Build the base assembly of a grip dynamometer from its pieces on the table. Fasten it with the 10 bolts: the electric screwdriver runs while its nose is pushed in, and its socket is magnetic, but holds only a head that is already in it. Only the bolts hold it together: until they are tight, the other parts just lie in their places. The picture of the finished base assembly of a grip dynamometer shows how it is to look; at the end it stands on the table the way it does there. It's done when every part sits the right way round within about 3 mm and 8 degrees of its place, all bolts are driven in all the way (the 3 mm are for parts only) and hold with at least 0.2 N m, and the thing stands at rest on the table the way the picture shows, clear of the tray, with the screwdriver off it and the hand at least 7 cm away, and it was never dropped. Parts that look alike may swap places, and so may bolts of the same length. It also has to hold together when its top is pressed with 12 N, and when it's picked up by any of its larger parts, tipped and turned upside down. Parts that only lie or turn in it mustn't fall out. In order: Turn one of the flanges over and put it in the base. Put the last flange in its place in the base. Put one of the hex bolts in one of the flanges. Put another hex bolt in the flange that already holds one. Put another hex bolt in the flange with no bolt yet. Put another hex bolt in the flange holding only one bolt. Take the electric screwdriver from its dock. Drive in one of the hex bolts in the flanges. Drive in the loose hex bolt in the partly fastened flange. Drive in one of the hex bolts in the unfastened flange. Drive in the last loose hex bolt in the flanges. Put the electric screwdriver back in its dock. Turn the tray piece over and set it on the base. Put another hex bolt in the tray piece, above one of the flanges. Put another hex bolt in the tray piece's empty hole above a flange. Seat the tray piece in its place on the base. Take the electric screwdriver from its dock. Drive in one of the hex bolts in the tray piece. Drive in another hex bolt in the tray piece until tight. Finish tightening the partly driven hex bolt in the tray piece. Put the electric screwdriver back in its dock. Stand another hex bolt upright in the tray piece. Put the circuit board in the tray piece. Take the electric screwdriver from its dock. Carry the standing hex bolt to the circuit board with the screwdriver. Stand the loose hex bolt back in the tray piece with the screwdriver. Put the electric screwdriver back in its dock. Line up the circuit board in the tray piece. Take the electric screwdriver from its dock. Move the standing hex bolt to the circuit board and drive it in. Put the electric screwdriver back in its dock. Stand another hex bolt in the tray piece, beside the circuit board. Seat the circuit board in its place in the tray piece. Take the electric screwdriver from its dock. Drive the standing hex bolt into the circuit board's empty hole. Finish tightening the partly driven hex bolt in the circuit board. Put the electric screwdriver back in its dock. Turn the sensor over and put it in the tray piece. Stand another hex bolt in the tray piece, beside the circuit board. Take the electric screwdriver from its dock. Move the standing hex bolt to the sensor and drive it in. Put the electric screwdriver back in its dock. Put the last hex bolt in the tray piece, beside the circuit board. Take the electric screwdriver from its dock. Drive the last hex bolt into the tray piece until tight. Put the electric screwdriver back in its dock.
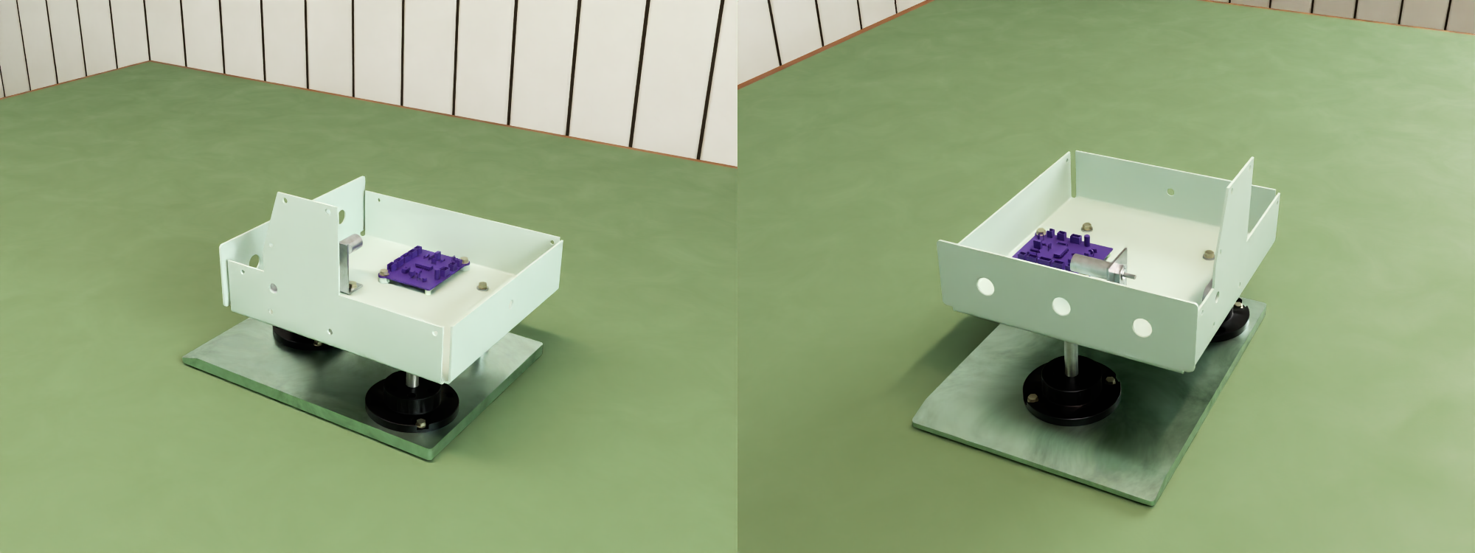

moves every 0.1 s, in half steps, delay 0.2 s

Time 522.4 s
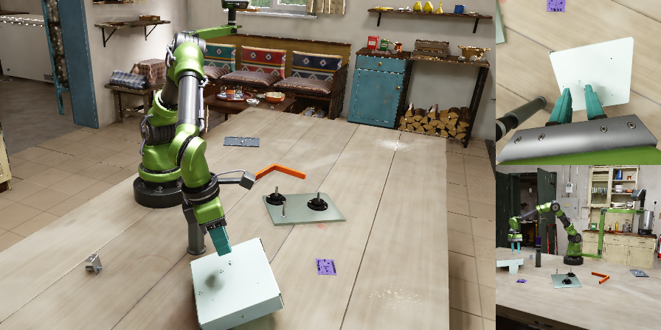C524 R493625418528595512522506403026e468539481

R513536505
R511534504
R508526503
hold
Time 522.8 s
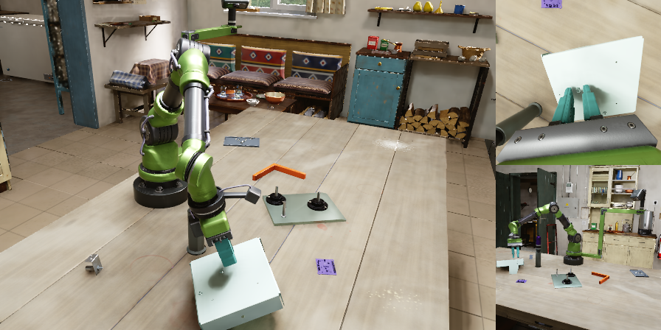C524 R496634418528595512522506403020e471541479

R502502499499500498503
R500500500500500500503
R500500500500500500477
R500500500
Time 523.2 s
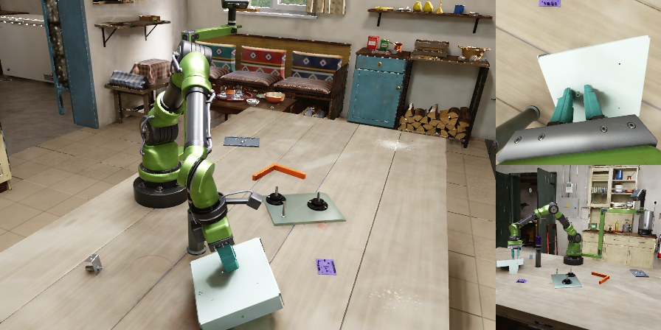C524 R497635418528595512522506403023e471542479

hold
hold
hold
hold
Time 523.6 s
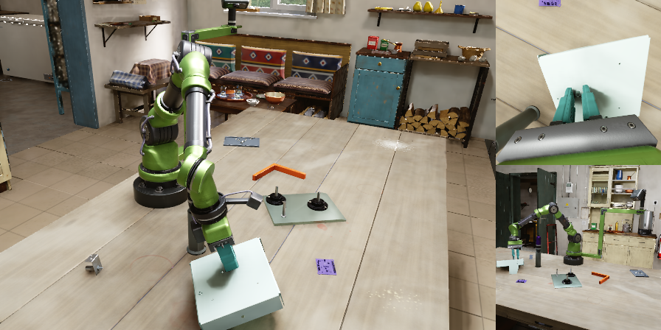C524 R497635419529595512522506403008e471542479

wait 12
R499494498
R499484498
R502478499
R502476499
R500474500
